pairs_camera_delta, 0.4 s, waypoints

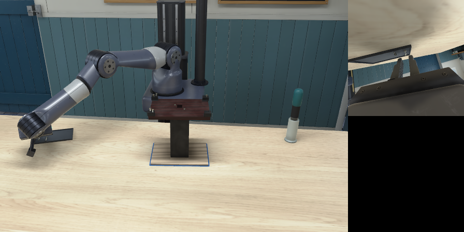R -540 71 1287, -29 18 94, -93 17 -32, 18. Base. Camera 649, -1 -90 -43

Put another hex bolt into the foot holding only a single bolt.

position x=-2 y=+7 z=+2 rotation rx=+0.2 ry=-0.8 rz=+0.0 | base forward=+0 left=+0 turn_left=+0.0
